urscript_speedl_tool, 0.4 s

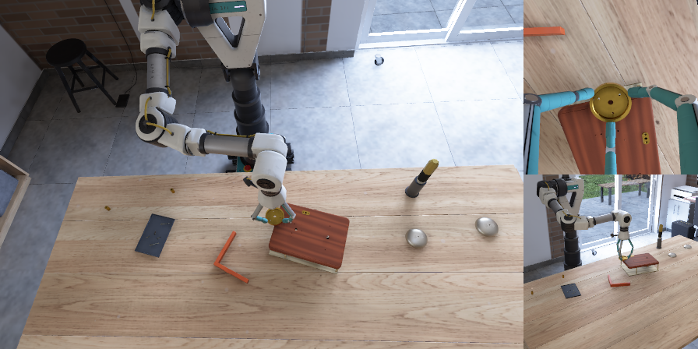R -40 946 384, 0 100 0, 87 0 50, 56, tips 0 -34 199, 30 17 199, -30 17 199. Base. Camera 1808, -8 86 50, 100 9 0

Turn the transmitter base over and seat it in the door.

speedl(in_tool([-0.095, 0.053, 0.000, 0.00, -0.01, -0.02]), a=5)
rq_move(194)
set_thumb([0.000, 0.000, 0.000])
set_index([0.000, 0.000, 0.000])
set_middle([0.000, 0.000, 0.000])
set_base([0.000, 0.000, 0.000])
